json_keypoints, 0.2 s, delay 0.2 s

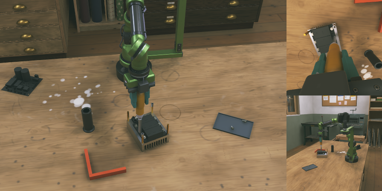R 435 -26 213, -1 1 -100, 26 -97 -1, 35. Camera 1372 -139 1070, -74 10 -66, 13 99 0
{"arm": {"points": [436.3, -27.2, 332.9, 428.1, 0.3, 213.2, 442.2, -52.4, 212.6]}}

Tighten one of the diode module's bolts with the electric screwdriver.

{"arm": {"points": [435.3, -27.0, 326.1, 431.6, -16.7, 206.2, 436.8, -36.0, 206.1]}}
